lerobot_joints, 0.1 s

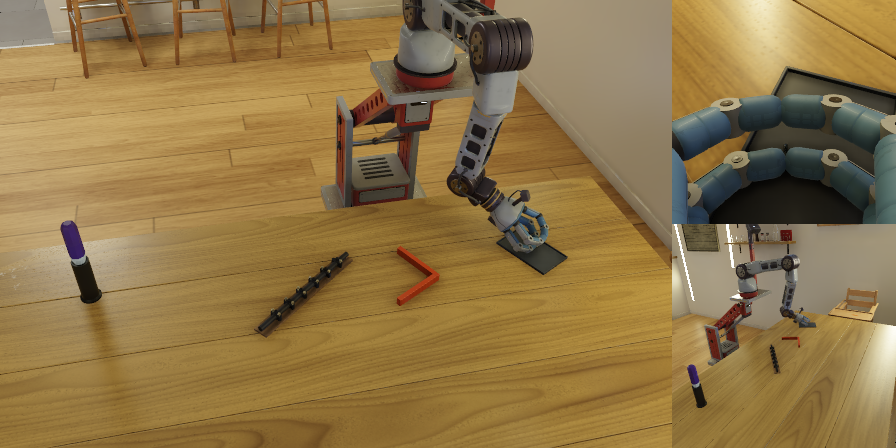R joints 0 74 121 -46 -68 80, 705 164 22, 54 66 -52, 76 -65 -4, 0, tips 18 -7 130, 18 5 130, -18 8 131, -18 -7 130. Torso joints 531. Base. Camera 1802 -615 1125, -75 17 -64, 22 98 1
{"j1.pos": 0.2, "j2.pos": 74.2, "j3.pos": 120.7, "j4.pos": -45.8, "j5.pos": -68.3, "j6.pos": 80.5, "grip.pos": 0, "thumb_x.pos": 18.4, "thumb_y.pos": -6.9, "thumb_z.pos": 130.0, "index_x.pos": 18.4, "index_y.pos": 5.3, "index_z.pos": 130.1, "middle_x.pos": -18.4, "middle_y.pos": 7.6, "middle_z.pos": 130.6, "ring_x.pos": -18.4, "ring_y.pos": -6.6, "ring_z.pos": 130.4, "t1.pos": 530.5, "forward.pos": 0.0, "left.pos": 0.0, "turn_left.pos": 0.0}

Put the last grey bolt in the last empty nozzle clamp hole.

{"j1.pos": 0.1, "j2.pos": 74.0, "j3.pos": 121.0, "j4.pos": -45.8, "j5.pos": -68.5, "j6.pos": 80.6, "grip.pos": 0, "thumb_x.pos": 18.4, "thumb_y.pos": -4.8, "thumb_z.pos": 129.0, "index_x.pos": 18.4, "index_y.pos": 1.4, "index_z.pos": 127.8, "middle_x.pos": -18.4, "middle_y.pos": 2.4, "middle_z.pos": 128.1, "ring_x.pos": -18.4, "ring_y.pos": -1.7, "ring_z.pos": 128.0, "t1.pos": 530.5, "forward.pos": 0.0, "left.pos": -0.2, "turn_left.pos": 0.0}
